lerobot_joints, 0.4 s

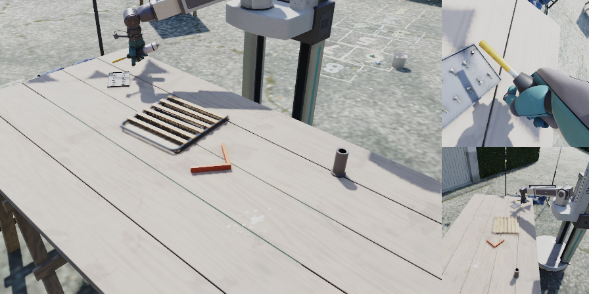R joints 36 73 90 -13 -78 81, 473 -331 40, 8 44 -90, -43 -80 -43, 0, tips 36 65 102, 19 31 75, 5 29 75, -8 25 73, -21 29 74. Torso joints 691. Base. Camera 1573 1208 853, -61 -56 -56, -68 73 1
{"j1.pos": 36.3, "j2.pos": 73.3, "j3.pos": 90.0, "j4.pos": -13.1, "j5.pos": -77.7, "j6.pos": 81.1, "grip.pos": 0, "thumb_x.pos": 36.0, "thumb_y.pos": 65.2, "thumb_z.pos": 101.9, "index_x.pos": 19.0, "index_y.pos": 31.0, "index_z.pos": 75.3, "middle_x.pos": 5.4, "middle_y.pos": 28.7, "middle_z.pos": 74.5, "ring_x.pos": -8.5, "ring_y.pos": 24.6, "ring_z.pos": 73.2, "little_x.pos": -21.2, "little_y.pos": 28.9, "little_z.pos": 73.7, "t1.pos": 691.0, "forward.pos": 0.0, "left.pos": 0.0, "turn_left.pos": 0.0}

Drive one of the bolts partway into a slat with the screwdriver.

{"j1.pos": 37.3, "j2.pos": 72.8, "j3.pos": 87.1, "j4.pos": -2.1, "j5.pos": -75.7, "j6.pos": 91.7, "grip.pos": 0, "thumb_x.pos": 33.3, "thumb_y.pos": 69.3, "thumb_z.pos": 99.7, "index_x.pos": 19.2, "index_y.pos": 31.8, "index_z.pos": 57.5, "middle_x.pos": 5.5, "middle_y.pos": 31.6, "middle_z.pos": 58.6, "ring_x.pos": -7.5, "ring_y.pos": 26.6, "ring_z.pos": 54.2, "little_x.pos": -17.3, "little_y.pos": 27.9, "little_z.pos": 46.7, "t1.pos": 691.2, "forward.pos": 0.0, "left.pos": 0.0, "turn_left.pos": 0.0}
